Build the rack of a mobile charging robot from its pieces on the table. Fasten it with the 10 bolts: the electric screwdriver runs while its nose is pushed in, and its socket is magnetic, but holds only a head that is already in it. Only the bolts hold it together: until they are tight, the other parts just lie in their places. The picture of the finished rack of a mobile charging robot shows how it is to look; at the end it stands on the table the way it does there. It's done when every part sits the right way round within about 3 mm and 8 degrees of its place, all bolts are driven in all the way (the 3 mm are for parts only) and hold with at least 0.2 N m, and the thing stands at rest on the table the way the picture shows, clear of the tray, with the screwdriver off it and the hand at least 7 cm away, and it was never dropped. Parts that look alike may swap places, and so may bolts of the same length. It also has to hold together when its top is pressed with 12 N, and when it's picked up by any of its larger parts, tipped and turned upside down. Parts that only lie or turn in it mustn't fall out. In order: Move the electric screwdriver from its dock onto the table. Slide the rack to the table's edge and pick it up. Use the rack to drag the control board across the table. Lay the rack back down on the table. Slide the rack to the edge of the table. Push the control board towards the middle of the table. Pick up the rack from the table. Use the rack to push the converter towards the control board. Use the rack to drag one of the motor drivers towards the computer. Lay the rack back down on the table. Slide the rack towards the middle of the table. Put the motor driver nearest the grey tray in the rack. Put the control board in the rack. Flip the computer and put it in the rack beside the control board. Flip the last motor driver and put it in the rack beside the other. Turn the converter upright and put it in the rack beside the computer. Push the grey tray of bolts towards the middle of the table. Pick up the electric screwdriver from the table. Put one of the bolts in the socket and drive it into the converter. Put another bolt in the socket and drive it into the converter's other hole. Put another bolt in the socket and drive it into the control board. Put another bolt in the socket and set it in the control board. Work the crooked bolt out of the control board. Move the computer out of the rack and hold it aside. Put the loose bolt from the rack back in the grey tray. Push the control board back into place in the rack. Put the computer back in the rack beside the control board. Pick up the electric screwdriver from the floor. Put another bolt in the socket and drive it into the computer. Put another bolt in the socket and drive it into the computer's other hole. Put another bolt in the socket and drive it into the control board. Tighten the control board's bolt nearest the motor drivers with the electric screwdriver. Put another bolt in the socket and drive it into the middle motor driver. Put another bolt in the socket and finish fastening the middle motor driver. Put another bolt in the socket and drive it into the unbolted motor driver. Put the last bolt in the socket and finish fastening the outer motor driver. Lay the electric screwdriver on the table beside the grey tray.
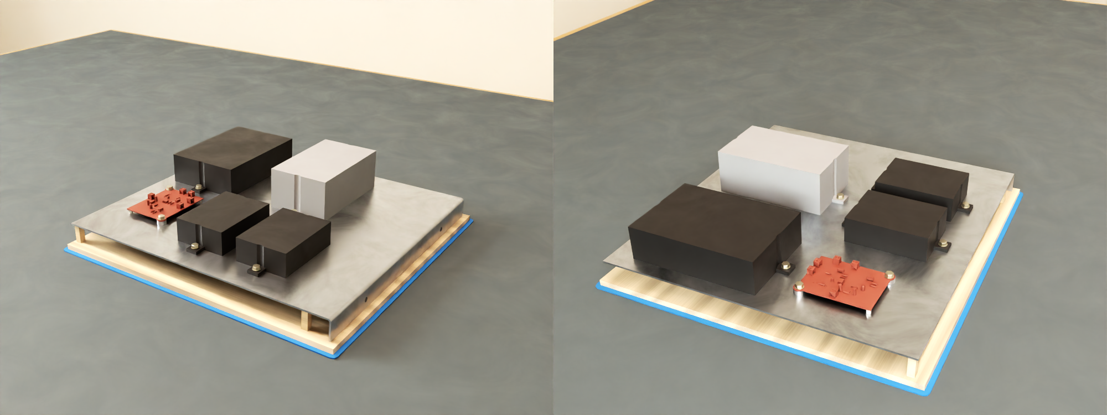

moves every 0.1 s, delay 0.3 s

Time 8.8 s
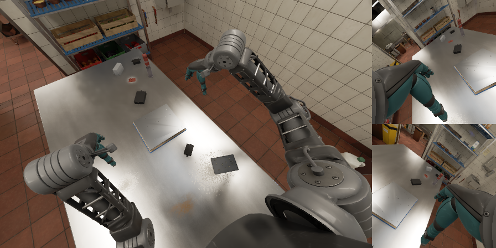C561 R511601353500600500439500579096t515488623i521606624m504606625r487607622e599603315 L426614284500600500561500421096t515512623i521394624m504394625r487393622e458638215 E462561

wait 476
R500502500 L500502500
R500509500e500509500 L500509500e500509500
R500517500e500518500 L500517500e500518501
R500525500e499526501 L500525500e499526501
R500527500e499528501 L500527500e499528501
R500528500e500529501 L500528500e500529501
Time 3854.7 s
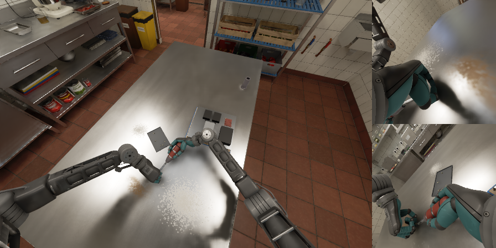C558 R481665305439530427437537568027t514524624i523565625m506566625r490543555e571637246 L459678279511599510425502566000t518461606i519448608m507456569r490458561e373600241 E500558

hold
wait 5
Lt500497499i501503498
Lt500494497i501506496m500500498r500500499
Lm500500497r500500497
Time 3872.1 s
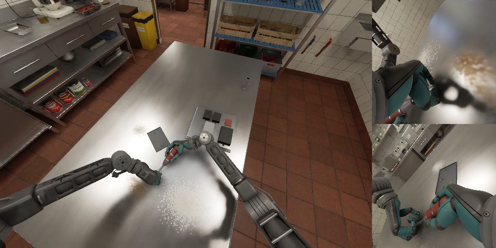C558 R478666302439530427436537568027t515524624i523565625m506567625r490543555e571639244 L460678280524594525425502566004t517467606i518439608m506457574r490460566e369598234 E500558

R522468511506502494500 L500494500t500496499i500504499m500500497r500500497
R528466507508502490500 L500483500t499503503i499497503m500500502r500500503
R534468507510503488500 L500478502499497500500i499496503m500500502
R538473509512503486500 L500482506499491500500
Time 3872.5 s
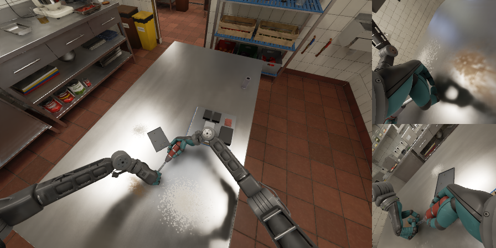C558 R482659306439532427437536569027t515524624i523565625m506567625r490543555e575636247 L460677280524594525425502566000t518462604i519444605m506457571r490460563e369598234 E500558

R540479509513503486500 L499490507499485500500t500501500m500500502e494490495
R540481508513503486500 L498496507498482500500
R539483507512504486500 L498499509498481500500
R539482507512504485500t505531489 L498500509498481501500
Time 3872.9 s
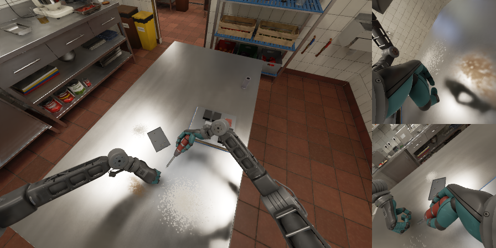C558 R496647309443552436446536576027t515524624i523565625m506567625r490543555e588631248 L460670281523594525422502562001t517465607i518441608m506457572r490460566e367595233 E500558

R538482507513503485500 L499500510498481501500
R536482506513503486500 L499500509498481500500
R535482505512503486500t504531489e525480498 L499500509499480500500
R534481505512504485500 L498500509499480501500
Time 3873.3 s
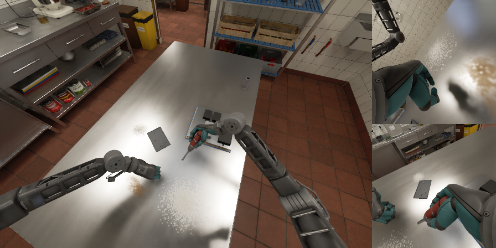C558 R512641313453573450458531585027t515524624i523565625m506566625r490543555e600625248 L459669284515595528408503539001t517465606i518441608m506457574r490460566e365593231 E500558

R534481505513504485500 L498500510498481501500
R533481505513503485500t503531489 L498500510498481501500
R533481504512503486500 L499500510498481500500
R532483504512503486500 L499500510498481500500
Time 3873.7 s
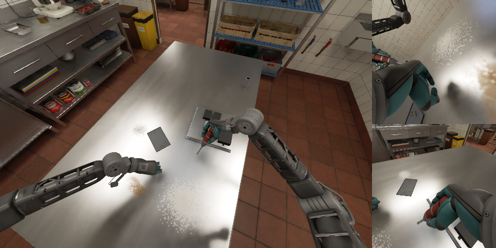C558 R528634316468589467468522592027t516524624i524565625m506566625r490543555e611617247 L458670288506596528401503512001t517465606i518441608m506457574r490460566e365592230 E500558

R531487504512503486500 L499500510498481499500
R528493505510503488500 L498499510499480499500
R524502505507502491500 L498499509499480499500
R520510505504501495500 L498499509499480499500
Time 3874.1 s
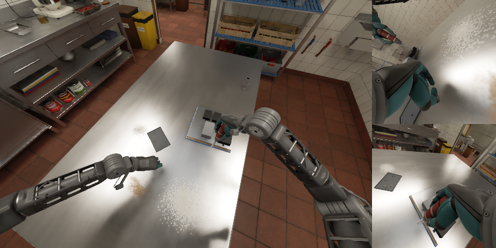C558 R542628318486598486476511596027t516524624i524565625m507566625r490543555e619611245 L457670292498597526401502486001t517465606i518441608m506457574r490460566e365593229 E500558

R514512504502501498500 L499500510498481499500
R507507503 L498500510498481499500
L498500510498481499500
L498500509499480499500
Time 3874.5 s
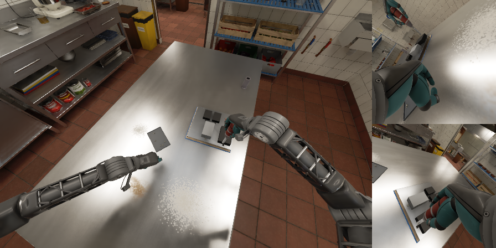C558 R553628321499600497480503598027t516524624i524565625m507566625r490543555e624607241 L456669296493597523409503459001t517465606i518441608m506457574r490460566e366596228 E500558

L498500509499480499500e506510503
L499500509499481499500
L499500510499481499500
L499501510498481499500
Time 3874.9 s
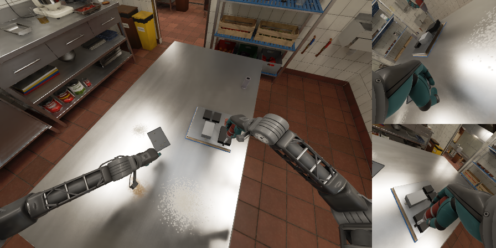C558 R554630321499600498480502598027t516524624i524565625m507566625r490543555e624607239 L455670299489598517424503435001t517465606i518441608m506457574r490460566e368601228 E500558

L499501509499481499500
Rt502531489 L499500509499481499500
L499500509500481498500
L498499509500481498500
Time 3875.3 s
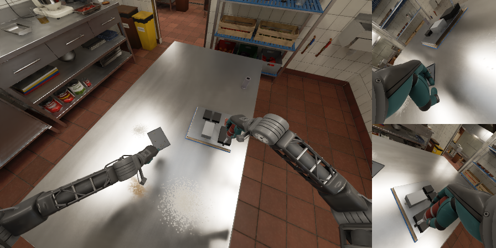C558 R554630321499600498480502598027t516524624i524565625m507566625r490543555e624607239 L454670303487598512444502417001t517465606i518441608m506457574r490460566e371606230 E500558

L498500509500481498500
L499500509500481499500
L499500510500481499500
L499500510500481498500
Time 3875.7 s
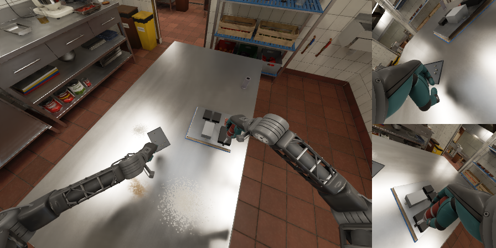C558 R554630321499600498480502598027t515524624i524565625m507566625r490543555e624607239 L454670306487599507469503405001t517465606i518441608m506457574r490460566e375611231 E500558

L498500510500481498500e514511509
L498500509500481498500
L499499511500481499500
R501498500 L499499511499481499500
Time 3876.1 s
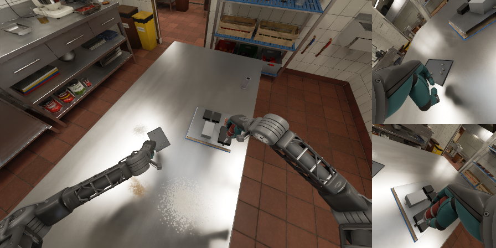C558 R554630321499600498480502598027t515524624i524565625m507566625r490543555e624607239 L453670310488599503496503400001t517465606i518441608m506457574r490460566e381617233 E500558

L499499511500481498500
L499499509501481498500
L499500507501481499500
L499500507501480499500
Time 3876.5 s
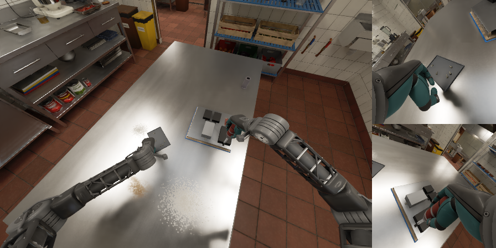C558 R554630321499600498480502598027t515524624i524565625m507566625r490543555e624607239 L452670314490600500523502403001t517465606i518441608m506457574r490460566e387622237 E500558

L499500508502480499500
L499499509502481499500e518506509
L499499509501481499500
L499499509501481499500
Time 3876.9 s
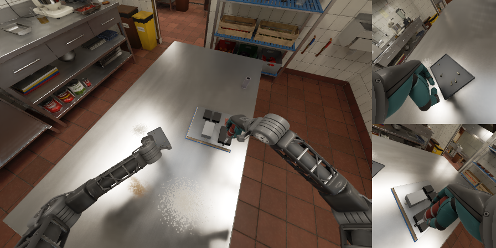C558 R554630321499600498480502598027t515524624i524565625m507566625r490543555e625607239 L452669317493600498549502413001t517465606i518441608m506457574r490460566e395627240 E500558

L500500508501481499500
L499499508502481499500
L499499509502481499500
L499499509501482499500
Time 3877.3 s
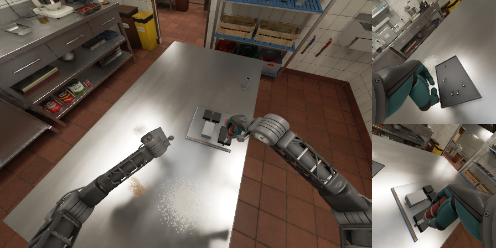C558 R554630321499600498480502598027t515524624i524565625m507566625r490543555e625607239 L452670321496600499571502430001t517465606i518441608m506457574r490460566e403630244 E500558

L500500508501485499500
L500500505501489499500e509499507
L499500503501493500500
hold
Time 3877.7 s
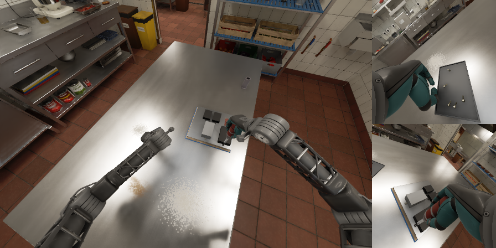C558 R554630321499600498480502598027t515524624i524565625m507566625r490543555e625607239 L451669324498600500587502451001t517465606i518441608m506457574r490460566e411632247 E500558

hold
hold
hold
hold
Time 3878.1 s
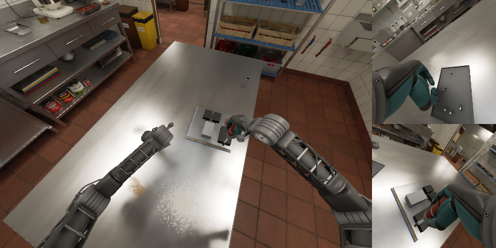C558 R554630321499600498480502598027t515524624i524565625m507566625r490543555e625607239 L451669326498600501592502462001t517465606i518441608m506457574r490460566e414631249 E500558

hold
hold
hold
hold
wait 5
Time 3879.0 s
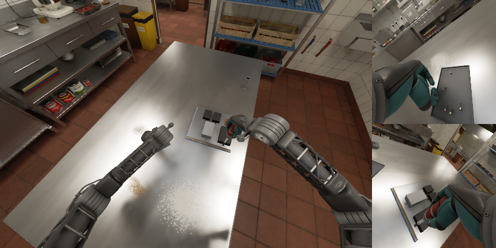C558 R554630321499600498480502598027t515524624i524565625m507566625r490543555e625607239 L451669326498600501592502462001t517465606i518441608m506457574r490460566e414631249 E500558

hold
hold
hold
hold
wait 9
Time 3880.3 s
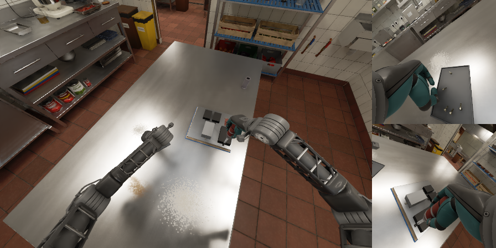C558 R554630321499600498480502598027t515524624i524565625m507566625r490543555e624607239 L451669326498600501592502462001t517465606i518441608m506457574r490460566e414631249 E500558

hold
hold
hold
hold
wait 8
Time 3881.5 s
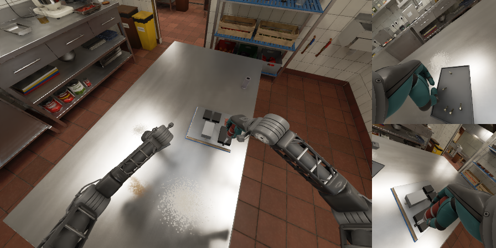C558 R554630321499600498480502598027t515524624i524565625m507566625r490543555e625607239 L451669326498600501592502462001t517465606i518441608m506457574r490460566e414631249 E500558

hold
hold
hold
hold
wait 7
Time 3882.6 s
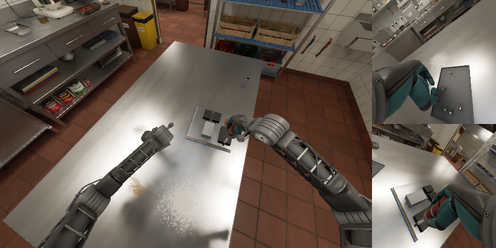C558 R554630321499600498480502598027t515524624i524565625m507566625r490543555e625607239 L451669326498600501592502462001t517465606i518441608m506457574r490460566e414631249 E500558

hold
hold
hold
hold
Rt502531489
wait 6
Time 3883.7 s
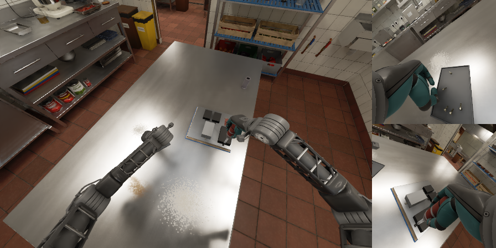C558 R554630321499600498480502598027t515524624i524565625m507566625r490543555e625607239 L451669326498600501592502462001t517465606i518441608m506457574r490460566e414631249 E500558

hold
hold
hold
hold
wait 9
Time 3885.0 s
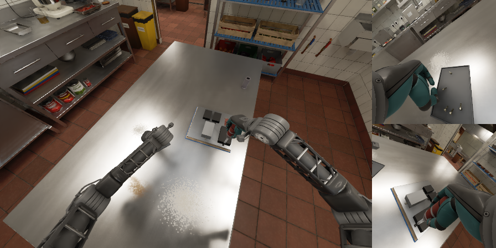C558 R554630321499600498480502598027t515524624i524565625m507566625r490543555e624607239 L451669326498600501592502462001t517465606i518441608m506457574r490460566e414631249 E500558

hold
Rt503531489
hold
hold
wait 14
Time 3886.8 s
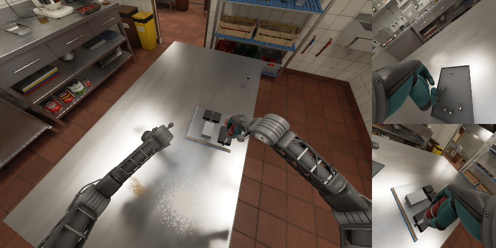C558 R554630321499600498480502598027t515524624i524565625m507566625r490543555e624607239 L451669326498600501592502462001t517465606i518441608m506457574r490460566e414631249 E500558

hold
hold
hold
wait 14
R500500500
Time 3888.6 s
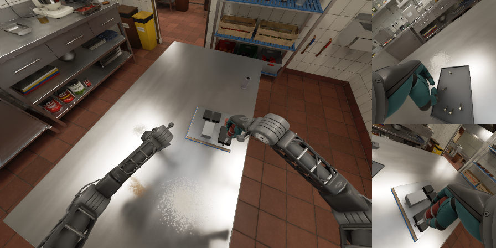C558 R554630321499600498480502598027t515524624i524565625m507566625r490543555e624607239 L451669326498600501592502462001t517465606i518441608m506457574r490460566e414631249 E500558

R500505499
R500510498500500499500
R500513499
R500511501
R500507502
hold
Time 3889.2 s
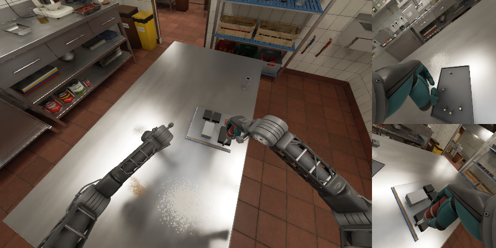C558 R554632321499600497480502598027t515524624i524565625m507566625r490543555e625608238 L451669326498600501592502462001t517465606i518441608m506457574r490460566e414631249 E500558

hold
hold
hold
hold
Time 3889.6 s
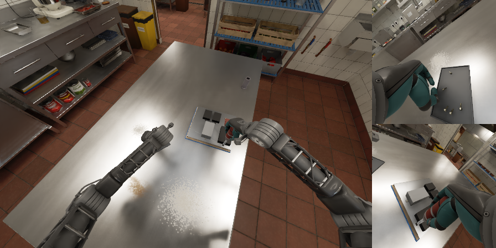C558 R554636321500600498480502598027t515524624i524565625m507566625r490543555e624609238 L451669326498600501592502462001t517465606i518441608m506457574r490460566e414631249 E500558

hold
R500499500
R500500500
R500501500
R500502500
R501502501
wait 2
R500498500
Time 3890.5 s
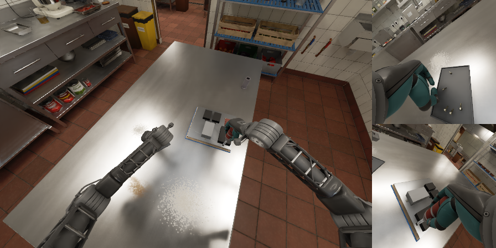C558 R554637321500600498480502598027t515524624i524565625m507566625r490543555e624609237 L451669326498600501592502462001t517465606i518441608m506457574r490460566e414631249 E500558

hold
Rt504531489
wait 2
R500500500t503531489
R500501500
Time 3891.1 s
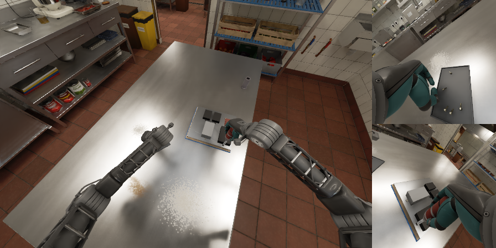C558 R555637321500600498480502598027t515524624i524565625m507566625r490543555e624609237 L451669326498600501592502462001t517465606i518441608m506457574r490460566e414631249 E500558

hold
R500501501
hold
hold
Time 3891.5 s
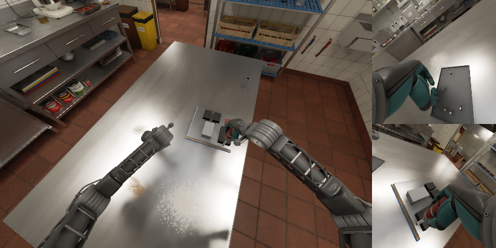C558 R555637321500600498480502598027t516524624i524565625m507566625r490543555e624609237 L451669326498600501592502462001t517465606i518441608m506457574r490460566e414631249 E500558

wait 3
Rt502531489
hold
R500499500
R500501500
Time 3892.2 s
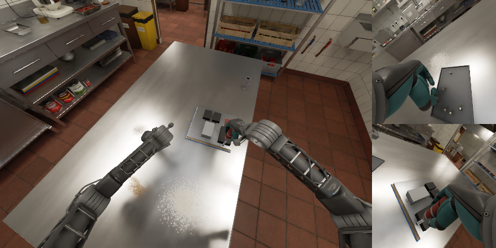C558 R554638321500600498480502598027t516524624i524565625m507566625r490543555e624609237 L451669326498600501592502462001t517465606i518441608m506457574r490460566e414631249 E500558

R500503500
R500504500
R500505500
Ri498486495
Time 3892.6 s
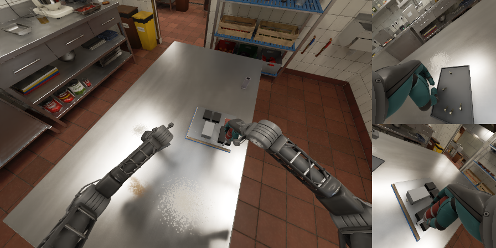C558 R554638321500600498480502598027t515524624i524565625m507566625r490543555e624609237 L451669326498600501592502462001t517465606i518441608m506457574r490460566e414631249 E500558

R500504499
R500505499
hold
R500505499
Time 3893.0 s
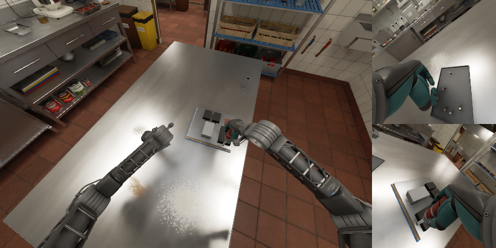C558 R554639321500600498480502598027t515524624i524565625m507566625r490543555e624610237 L451669326498600501592502462001t517465606i518441608m506457574r490460566e414631249 E500558

hold
R500505499
R500505499
R500505499
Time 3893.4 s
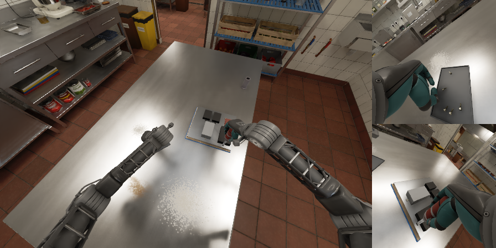C558 R554639321500600498480502598027t515524624i524565625m507566625r490543555e624610237 L451669326498600501592502462001t517465606i518441608m506457574r490460566e414631249 E500558

R500505499
R500506499
Rt503531489
R500505499
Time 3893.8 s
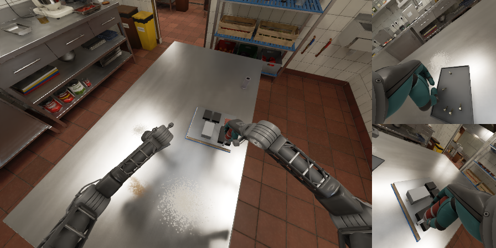C558 R554639321500600498480502598027t515524624i524565625m507566625r490543555e624610237 L451669326498600501592502462001t517465606i518441608m506457574r490460566e414631249 E500558

Rm499486495
R500505499
hold
hold
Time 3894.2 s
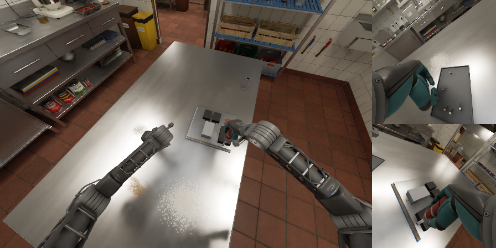C558 R554639321500600498480502598027t515524624i524565625m507566625r490543555e624610237 L451669326498600501592502462001t517465606i518441608m506457574r490460566e414631249 E500558

R500506499
hold
hold
hold
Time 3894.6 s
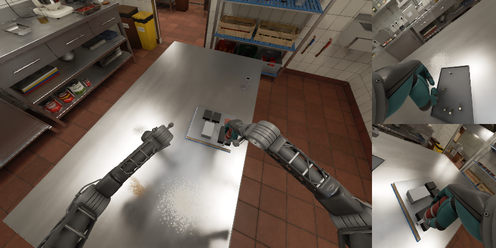C558 R554640321500600498480502598027t515524624i524565625m506566625r490543555e624610237 L451669326498600501592502462001t517465606i518441608m506457574r490460566e414631249 E500558

hold
hold
hold
R500506499
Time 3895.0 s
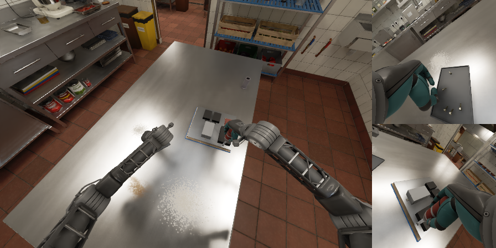C558 R554640321500600498480502598027t515524624i524565625m506566625r490543555e624610237 L451669326498600501592502462001t517465606i518441608m506457574r490460566e414631249 E500558

hold
R500505499
hold
R500505499
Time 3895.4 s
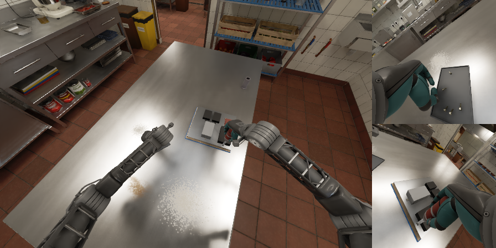C558 R554640321500600498480502598027t515524624i524565625m506566625r490543555e624610236 L451669326498600501592502462001t517465606i518441608m506457574r490460566e414631249 E500558

hold
hold
Rm500485494
Rt511532489i497489496
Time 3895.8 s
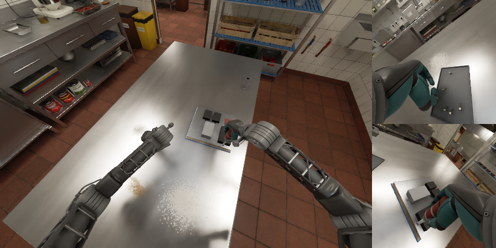C558 R554640321500600498480502598027t515524624i524565625m506566625r490543555e624610236 L451669326498600501592502462001t517465606i518441608m506457574r490460566e414631249 E500558

Ri497488496m499485494
Ri498487496e486525492
hold
R499506498
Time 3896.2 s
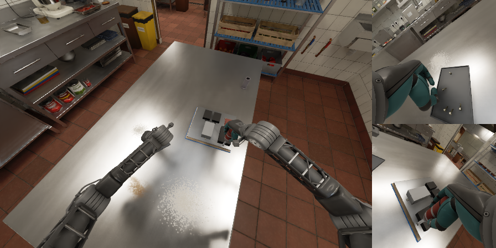C558 R554640321499600498480502598027t513523624i524565625m507566625r490543555e624610236 L451669326498600501592502462001t517465606i518441608m506457574r490460566e414631249 E500558

R500503499t505531489
R500500499
R499496498i497486495
R499494499t504531489
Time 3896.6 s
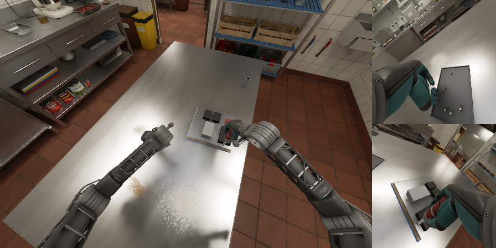C558 R555640321500600498480502598027t515524624i524565625m506566625r490543555e621616235 L451669326498600501592502462001t517465606i518441608m506457574r490460566e414631249 E500558

R499492499
R500489500
R500485501
R500482501t502531489
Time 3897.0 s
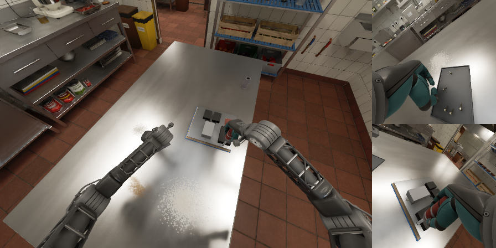C558 R555639321500600497480503598027t516524624i523566625m506566625r490543555e621615235 L451669326498600501592502462001t517465606i518441608m506457574r490460566e414631249 E500558

R499478500 L500500500
R500477500
R500481500t501531489
R500489500
